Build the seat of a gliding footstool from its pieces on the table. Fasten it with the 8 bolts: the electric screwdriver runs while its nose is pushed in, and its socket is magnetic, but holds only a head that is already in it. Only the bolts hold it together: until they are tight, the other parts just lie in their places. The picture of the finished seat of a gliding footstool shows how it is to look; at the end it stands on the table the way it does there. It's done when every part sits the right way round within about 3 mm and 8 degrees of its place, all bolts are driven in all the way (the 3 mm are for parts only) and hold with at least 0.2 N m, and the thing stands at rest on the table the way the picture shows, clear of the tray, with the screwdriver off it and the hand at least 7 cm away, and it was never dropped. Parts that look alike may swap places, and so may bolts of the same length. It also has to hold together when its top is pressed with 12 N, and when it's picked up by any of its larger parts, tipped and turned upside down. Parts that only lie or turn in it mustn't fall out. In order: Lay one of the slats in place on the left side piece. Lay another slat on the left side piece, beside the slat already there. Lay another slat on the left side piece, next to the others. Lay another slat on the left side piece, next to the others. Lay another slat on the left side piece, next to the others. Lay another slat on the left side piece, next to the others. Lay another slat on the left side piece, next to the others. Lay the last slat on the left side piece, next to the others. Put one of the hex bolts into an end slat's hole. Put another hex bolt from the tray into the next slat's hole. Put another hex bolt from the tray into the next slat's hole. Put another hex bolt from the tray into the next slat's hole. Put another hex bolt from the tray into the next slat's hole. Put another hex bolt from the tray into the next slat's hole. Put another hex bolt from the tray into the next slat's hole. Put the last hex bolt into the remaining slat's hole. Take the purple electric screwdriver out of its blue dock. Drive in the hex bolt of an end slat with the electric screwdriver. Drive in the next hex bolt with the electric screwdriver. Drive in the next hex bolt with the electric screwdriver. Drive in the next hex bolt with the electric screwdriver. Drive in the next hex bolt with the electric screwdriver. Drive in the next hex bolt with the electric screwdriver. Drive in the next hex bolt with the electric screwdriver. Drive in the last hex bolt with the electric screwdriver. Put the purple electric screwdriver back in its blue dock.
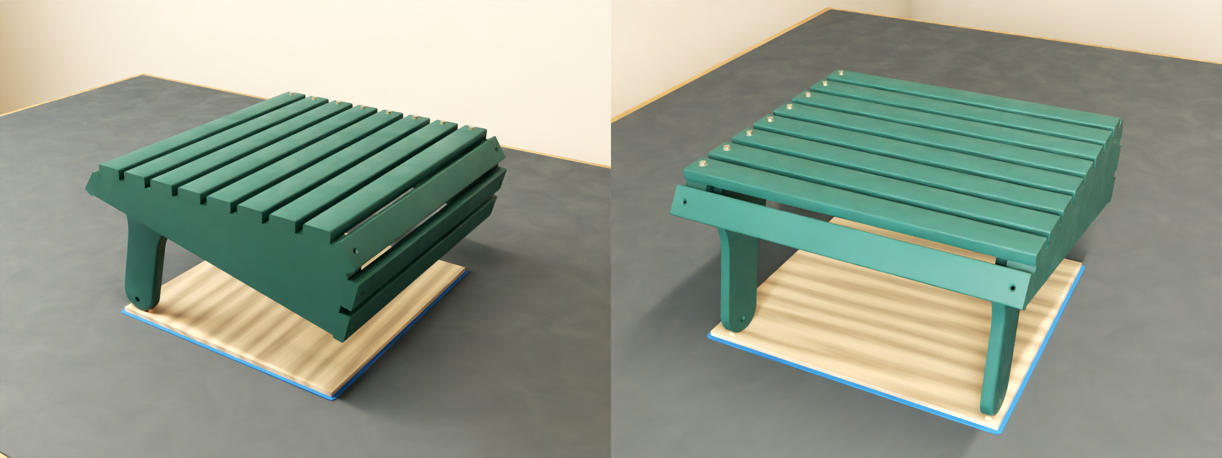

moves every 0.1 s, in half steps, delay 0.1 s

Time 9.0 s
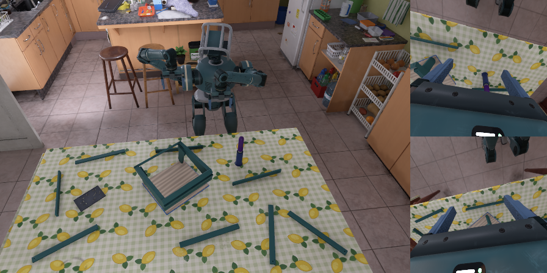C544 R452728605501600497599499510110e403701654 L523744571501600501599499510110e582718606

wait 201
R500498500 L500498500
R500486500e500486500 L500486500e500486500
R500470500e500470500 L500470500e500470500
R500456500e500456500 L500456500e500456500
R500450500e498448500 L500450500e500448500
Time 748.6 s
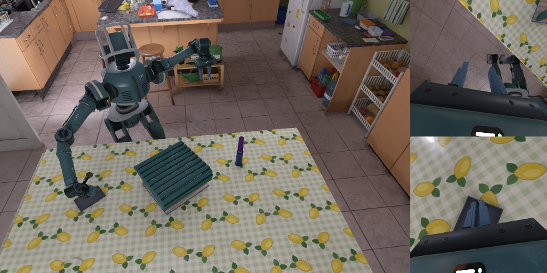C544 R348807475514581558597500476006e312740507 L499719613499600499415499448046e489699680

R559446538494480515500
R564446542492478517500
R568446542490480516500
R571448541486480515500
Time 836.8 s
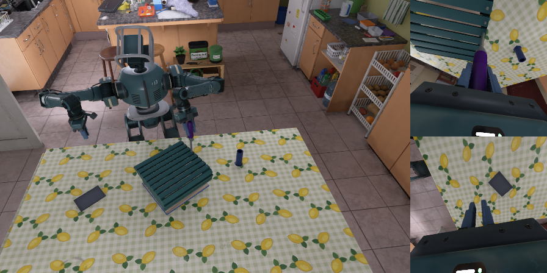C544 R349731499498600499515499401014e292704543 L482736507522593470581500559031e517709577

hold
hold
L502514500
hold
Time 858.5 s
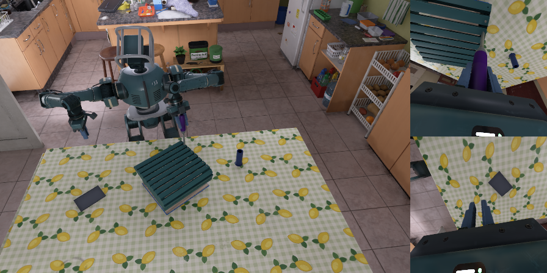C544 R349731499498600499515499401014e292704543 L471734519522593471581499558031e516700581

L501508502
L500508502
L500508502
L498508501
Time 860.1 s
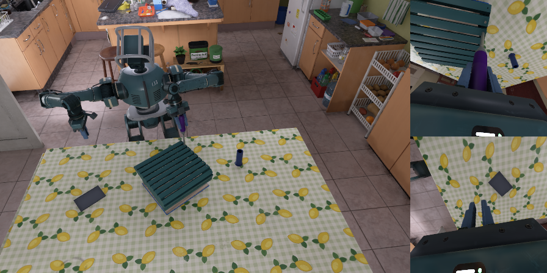C544 R349731499498600499515499401014e292704543 L471735520523593471581498558031e516700580

L500508500
L500508502
hold
hold
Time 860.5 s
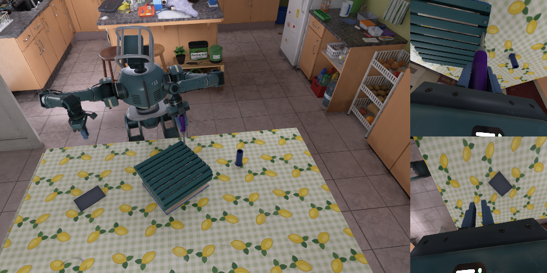C544 R349731499498600499515499401014e292704543 L471736520523593471581499558031e516700581

hold
hold
hold
Le502564472
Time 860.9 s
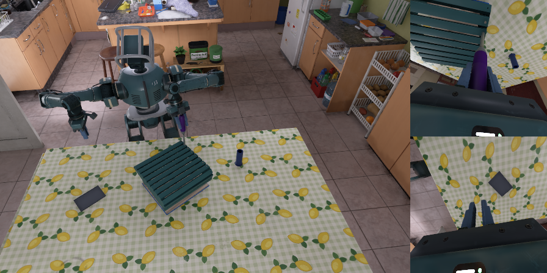C544 R349731499498600499515499401014e292704543 L471736520523593470581499558031e516700581

hold
hold
R500500500 L500508500
hold
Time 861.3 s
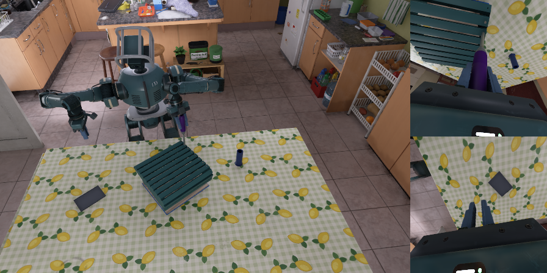C544 R349731499498600499515499401014e292704543 L471736520522593471581499558031e517708577

L499510498
L499512498
hold
hold
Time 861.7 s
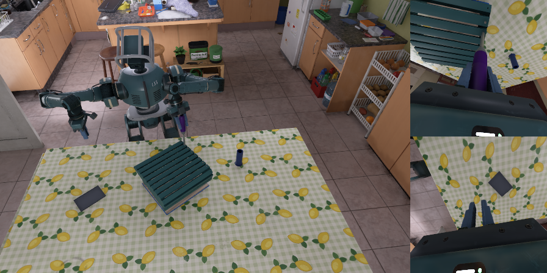C544 R349731499498600499515499401014e292704543 L471736520523593471581499558031e517708577

hold
L500512498
hold
hold
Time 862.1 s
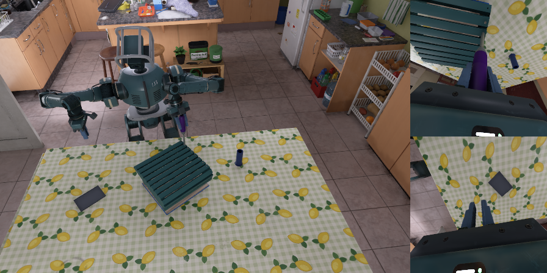C544 R349731499498600499515499401014e292704543 L471736520522593471581499558031e517708577

L498512500
hold
hold
hold
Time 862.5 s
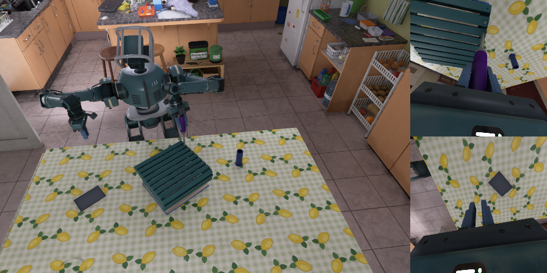C544 R349731499498600499515499401014e292704543 L471736520523593470581499558031e517708577

L500512498
hold
hold
L499512498
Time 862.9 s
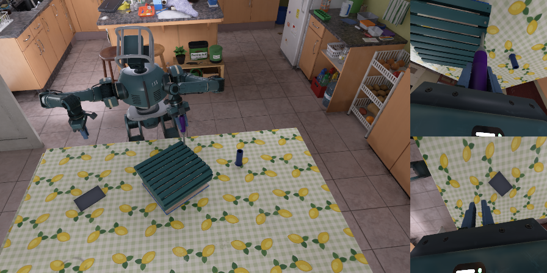C544 R349731499498600499515499401014e292704543 L471737520522593470581499558031e517708578

hold
hold
hold
L500512500
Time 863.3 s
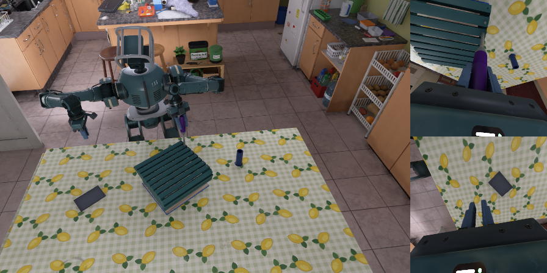C544 R349731499498600499515499401014e292704543 L471737520523593471581499558031e517708577

hold
L499512498
L499512498
hold
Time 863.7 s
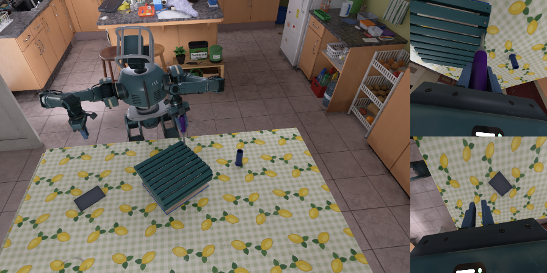C544 R349731499498600499515499401014e292704543 L471737520523593470581499558031e517708577

hold
L500512498
hold
hold
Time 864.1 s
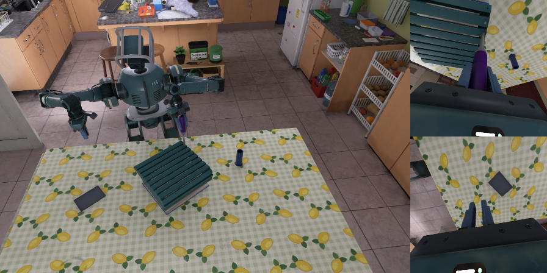C544 R349731499498600499515499401014e292704543 L471737520523593470581499558031e517708577

hold
L498512500
hold
hold
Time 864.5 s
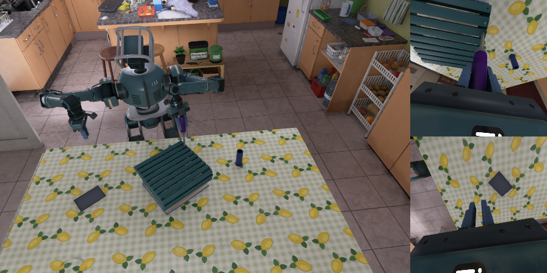C544 R349731499498600499515499401014e292704543 L471737520523593470581499558031e517709577

L500512498
hold
hold
hold
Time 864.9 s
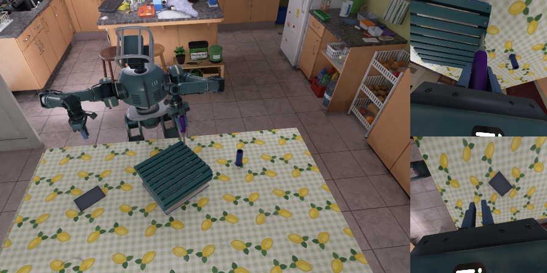C544 R349731499498600499515499401014e292704543 L471737520523593470581499558031e517709578

L499512498
hold
hold
hold
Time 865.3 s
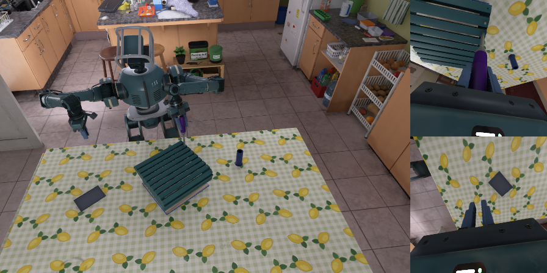C544 R349731499498600499515499401014e292704543 L471737520523593471581499559031e517709577

hold
hold
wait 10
Le500546484
hold
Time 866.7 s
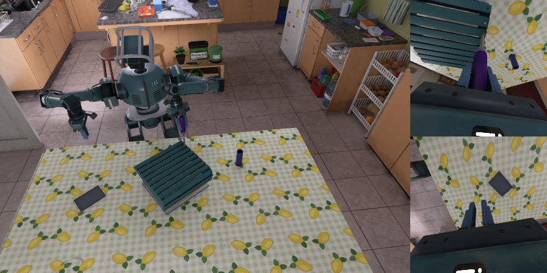C544 R349731499498600499515499401014e292704543 L471737520523593470581499558031e517709577

hold
L500500498e503492505
L500486498e502472511
L495480505e499462514
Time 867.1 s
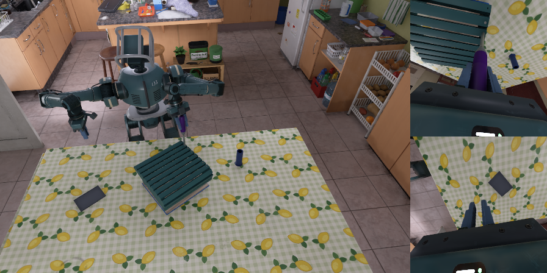C544 R349731499498600499515499401014e292704543 L471736520522593471581499558031e516712575

L488474516e497458514
L482478525e499460514
L482492525e499468514
L488502516
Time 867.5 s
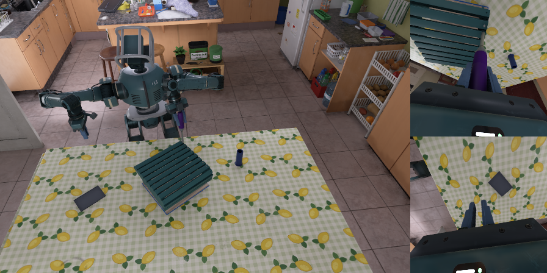C544 R349731499498600499515499401014e292704543 L469733523522593470581499558031e516704578

L496500507
hold
hold
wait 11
L497500503e499490504
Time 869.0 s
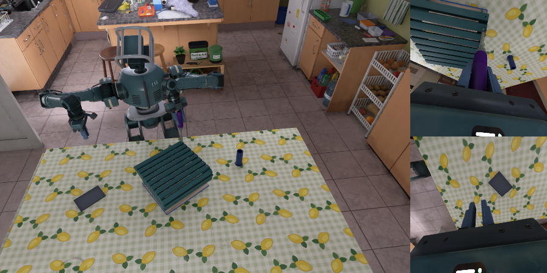C544 R349731499498600499515499401014e292704543 L468733525522593471581499558031e516702580

L494500507
L494500509e500484508
L494500509
L494502507e498484508
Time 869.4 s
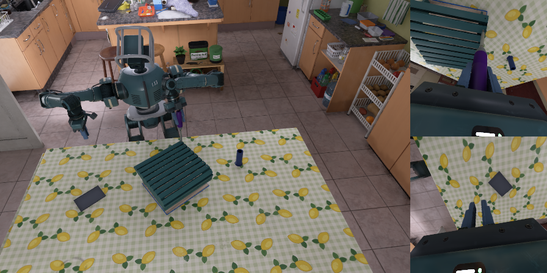C544 R349731499498600499515499401014e292704543 L467733526522593471581499558031e516700581

L495506503
L500504500e498488508
L500504500
L500498500e500504498
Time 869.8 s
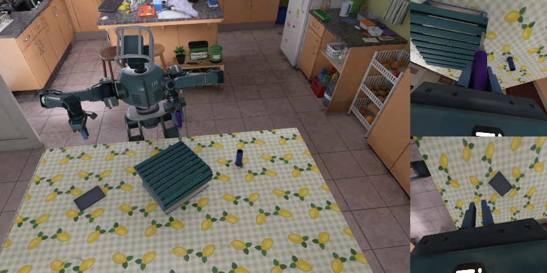C544 R349731499498600499515499401014e292704543 L466734527522593471581499558031e516698582

hold
hold
hold
hold
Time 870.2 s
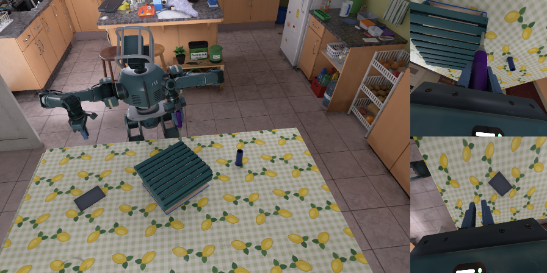C544 R349731499498600499515499401014e292704543 L466734527522593471581499558031e516698582

hold
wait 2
L500500500
L500504500500498500500
L500510500
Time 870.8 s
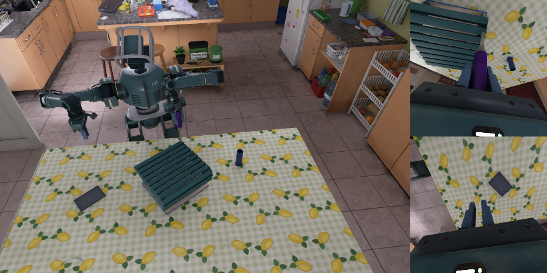C544 R349731499498600499515499401014e292704543 L466734527522593470581499558031e516698582

L500514500
hold
L502510500
L500510500
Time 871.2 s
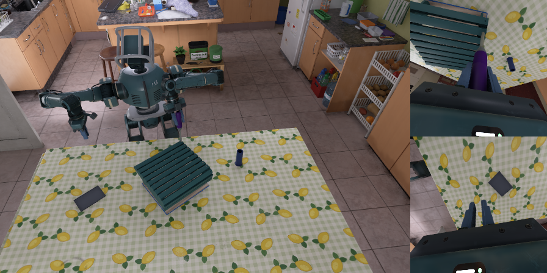C544 R349731499498600499515499401014e292704543 L466735527522593470581499559031e516699582

L500510500
hold
L500510500
L500512500
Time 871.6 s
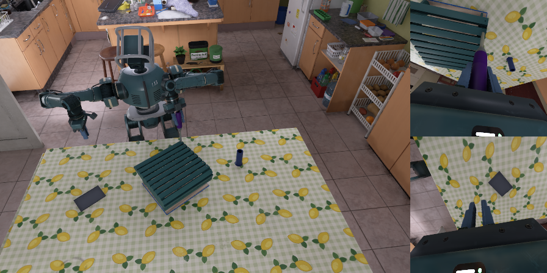C544 R349731499498600499515499401014e292704543 L466735527522593470581499559031e516699581

hold
hold
hold
L500512500
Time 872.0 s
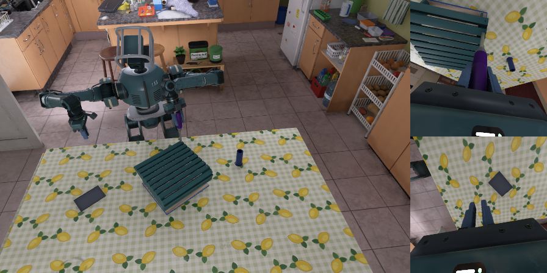C544 R349731499498600499515499401014e292704543 L466736527523593470581499559031e516699581

hold
hold
hold
L500512500
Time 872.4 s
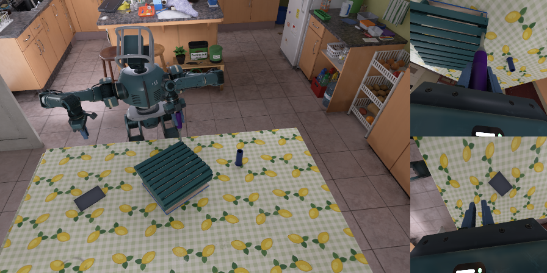C544 R349731499498600499515499401014e292704543 L466736527523593470581499559031e516699581

hold
hold
hold
L502512500
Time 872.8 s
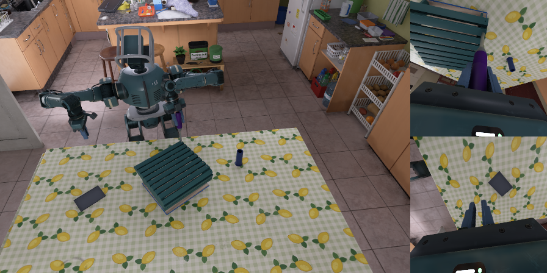C544 R349731499498600499515499401014e292704543 L466736527523593470581499559031e516699581

hold
hold
L500512498
hold
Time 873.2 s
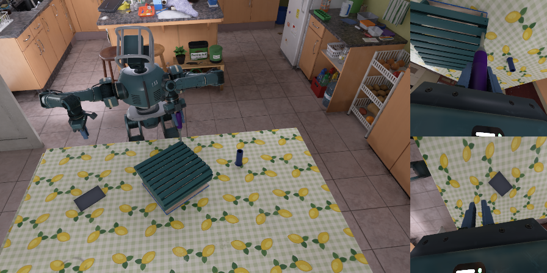C544 R349731499498600499515499401014e292704543 L466736527522593470581499559031e516699582

Le503564470
hold
hold
L500510500500500500500
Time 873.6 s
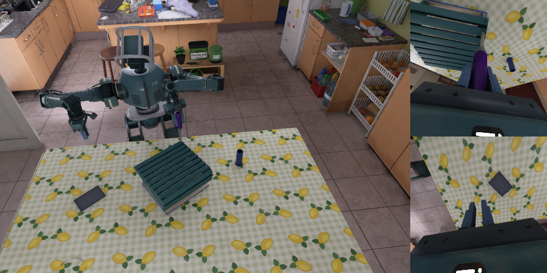C544 R349731499498600499515499401014e292704543 L466736527522593471581499559031e516706578

hold
hold
L500512500
hold
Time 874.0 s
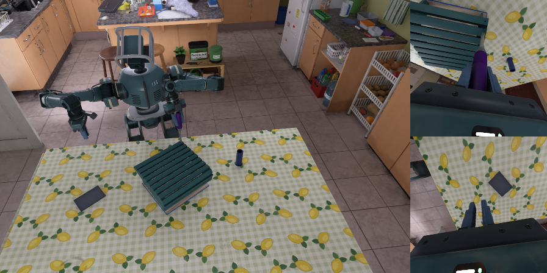C544 R349731499498600499515499401014e292704543 L466736527523593470581499559031e516707578

hold
L502512499
hold
hold
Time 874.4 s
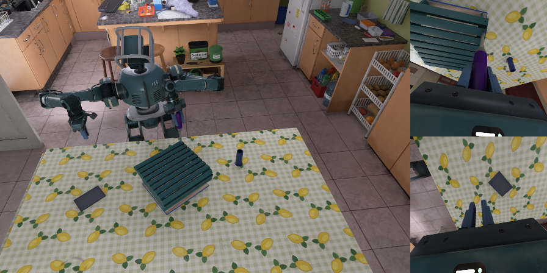C544 R349731499498600499515499401014e292704543 L466736527523593470581499559031e516707578

hold
hold
L500512498
hold
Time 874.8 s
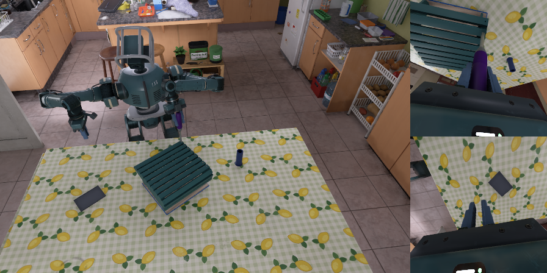C544 R349731499498600499515499401014e292704543 L466737527522593470581499559031e516707578

hold
L500512500
hold
hold
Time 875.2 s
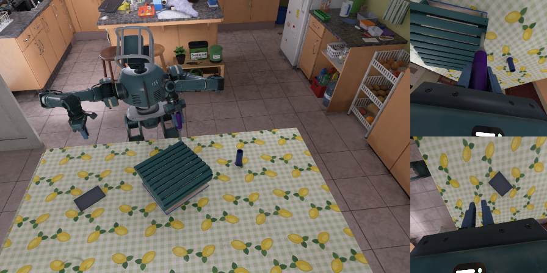C544 R349731499498600499515499401014e292704543 L466737527523593470581499559031e516707578

hold
L502512499
hold
hold
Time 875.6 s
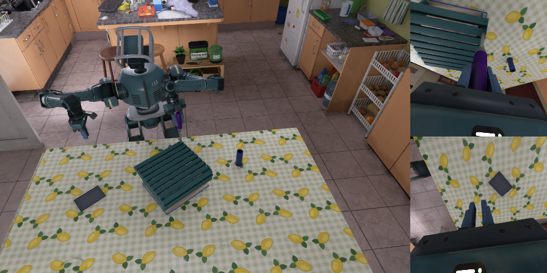C544 R349731499498600499515499401014e292704543 L466737527523593470581499559031e516707578

L500512498
hold
L500512500
hold
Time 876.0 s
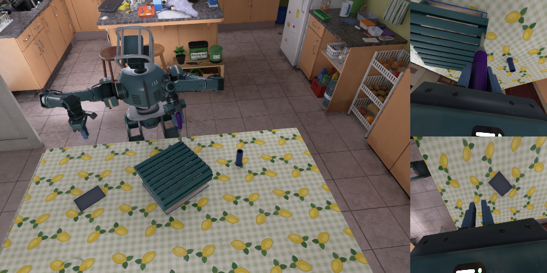C544 R349731499498600499515499401014e292704543 L466737527523593470581499559031e516707578

hold
L500512498
hold
hold
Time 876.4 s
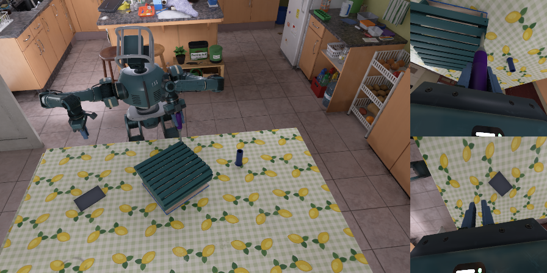C544 R349731499498600499515499401014e292704543 L466737527523593470581499559031e516707578

hold
hold
L502512500
hold
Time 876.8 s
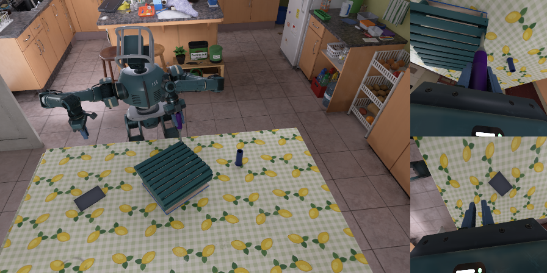C544 R349731499498600499515499401014e292704543 L466737527523593470581499559031e516707578

L500512498
L500512498
hold
hold
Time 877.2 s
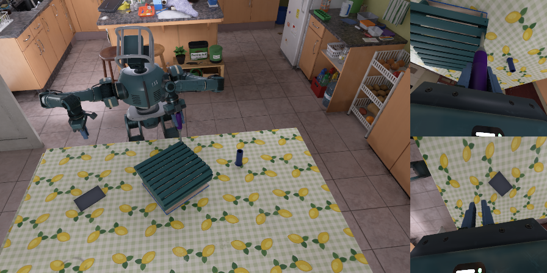C544 R349731499498600499515499401014e292704543 L466737527523593470581499559031e516707578

hold
hold
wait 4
L500514498
Le497552477
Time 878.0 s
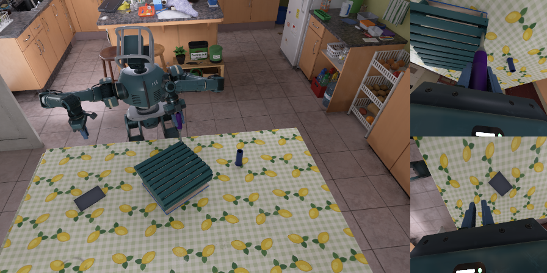C544 R349731499498600499515499401014e292704543 L466737527523593470581499559031e516707578

hold
L502514499
hold
hold
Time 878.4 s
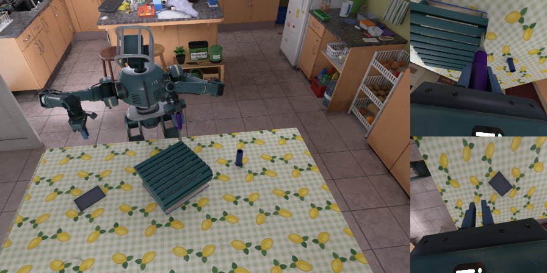C544 R349731499498600499515499401014e292704543 L466737527523593470581499559031e516713575

hold
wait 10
L502508499
L502490499e500480508
L513476497502498500500e504462519
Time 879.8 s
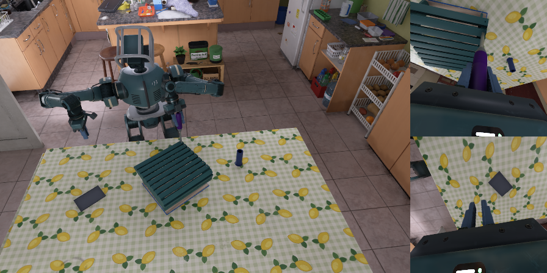C544 R349731499498600499515499401014e292704543 L466737527522593470581499559031e516713575

L542480497500490500500e518462537
L572488498500482500500e529464552
L594504495502476500500e533470563
L604512493501474502500e530474564
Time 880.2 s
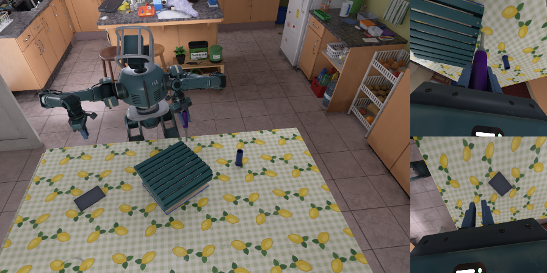C544 R349731499498600499515499401014e292704543 L477734526525593474575499566031e519705582

L605510498501472502500e528488558
L604508501500472500500
L602508501500472500500
L605510500500472500500
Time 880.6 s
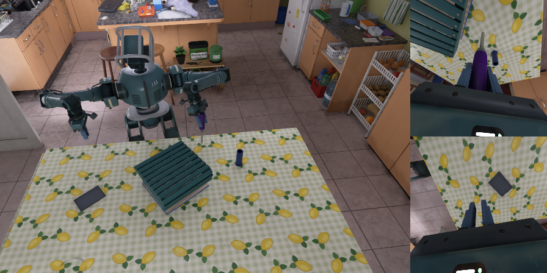C544 R349731499498600499515499401014e292704543 L500737525528594480559499580031e526703594

L605516500500472498500
L603518499500472498500
L603516497500472498500
L603514497500472498500e506506510
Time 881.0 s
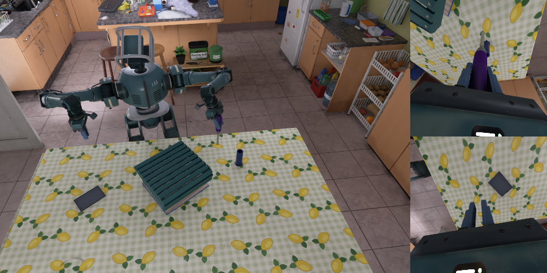C544 R349731499498600499515499401014e292704543 L523740525532594487541499591031e529707600

L605514498499472498500
L601514497497474495500
L587516495499478496500
L567516495499484498500
